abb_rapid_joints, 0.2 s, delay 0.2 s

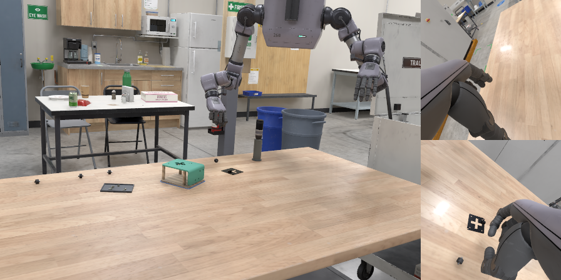R joints -15 13 116 34 -71 -37, 371 -256 172, 0 -1 -100, 76 65 0, 9, tips 15 30 108, 22 63 110, 5 44 74, -11 40 66, -27 37 59. L joints 1 35 131 33 -88 14, 446 341 376, 0 0 -100, -98 17 0, 96, tips 15 12 123, 26 -105 124, 5 -106 125, -16 -106 122, -40 -102 103. Torso joints 630. Base. Camera 2227 242 560, -94 -27 -23, -29 96 6
T_ROB_R: MoveAbsJ [-14.6,12.9,116.1,34.2,-70.6,-36.8], vmax, fine, tool0;
T_ROB_R: g_MoveTo 8.6;
T_ROB_R: Set_thumb [15.4,29.7,108.3];
T_ROB_R: Set_index [22.3,62.9,109.7];
T_ROB_R: Set_middle [5.0,43.7,73.9];
T_ROB_R: Set_ring [-11.3,40.2,65.9];
T_ROB_R: Set_little [-27.0,37.5,59.3];
T_ROB_L: MoveAbsJ [0.7,34.6,131.3,32.9,-87.7,13.9], vmax, fine, tool0;
T_ROB_L: g_MoveTo 96.0;
T_ROB_L: Set_thumb [15.0,12.0,123.1];
T_ROB_L: Set_index [25.9,-105.4,124.4];
T_ROB_L: Set_middle [5.0,-106.2,125.3];
T_ROB_L: Set_ring [-16.1,-106.3,121.7];
T_ROB_L: Set_little [-39.7,-102.0,103.2];
Set_torso [630.0];
Set_base [0.0,0.0,0.0];

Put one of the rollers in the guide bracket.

T_ROB_R: MoveAbsJ [-14.5,13.0,116.1,34.3,-70.4,-36.8], vmax, fine, tool0;
T_ROB_R: g_MoveTo 8.4;
T_ROB_R: Set_thumb [15.4,29.8,108.3];
T_ROB_R: Set_index [22.6,62.9,109.1];
T_ROB_R: Set_middle [5.0,43.7,74.0];
T_ROB_R: Set_ring [-11.4,40.2,65.9];
T_ROB_R: Set_little [-27.0,37.3,59.2];
T_ROB_L: MoveAbsJ [1.0,34.3,131.2,32.7,-88.1,13.6], vmax, fine, tool0;
Set_base [-17.6,-7.6,2.4];
